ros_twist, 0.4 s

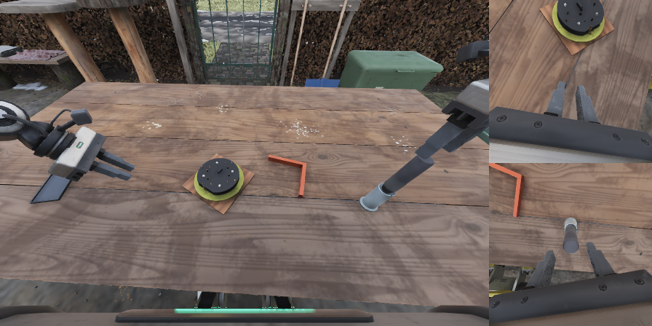R 337 -368 235, 0 0 -100, 27 -96 0, 54. L 375 309 111, 9 -55 -83, -98 -17 0, 20. Base. Head 0 50. Camera 117 0 453, 64 0 -77, 0 -100 0

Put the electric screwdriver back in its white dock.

finished: true
